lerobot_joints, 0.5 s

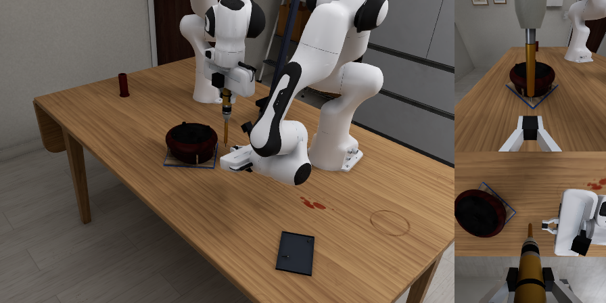R joints 35 26 27 88 -13 69 64, 438 204 313, 2 -1 -100, 0 100 -1, 29. L joints -31 18 19 146 72 78 18, 439 252 144, 0 -98 -19, -100 0 0, 0. Camera 1236 1090 859, -57 -63 -53, -75 66 3
{"right_j1.pos": 34.7, "right_j2.pos": 26.3, "right_j3.pos": 26.8, "right_j4.pos": 87.9, "right_j5.pos": -13.4, "right_j6.pos": 69.0, "right_j7.pos": 64.1, "right_grip.pos": 37, "left_j1.pos": -31.4, "left_j2.pos": 18.5, "left_j3.pos": 18.6, "left_j4.pos": 146.0, "left_j5.pos": 71.9, "left_j6.pos": 78.4, "left_j7.pos": 17.6, "left_grip.pos": 0}

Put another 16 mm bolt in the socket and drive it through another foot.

{"right_j1.pos": 31.7, "right_j2.pos": 19.3, "right_j3.pos": 27.6, "right_j4.pos": 96.9, "right_j5.pos": -10.7, "right_j6.pos": 66.3, "right_j7.pos": 62.4, "right_grip.pos": 0, "left_j1.pos": -32.0, "left_j2.pos": 17.6, "left_j3.pos": 17.2, "left_j4.pos": 144.3, "left_j5.pos": 68.8, "left_j6.pos": 76.1, "left_j7.pos": 11.3, "left_grip.pos": 0}
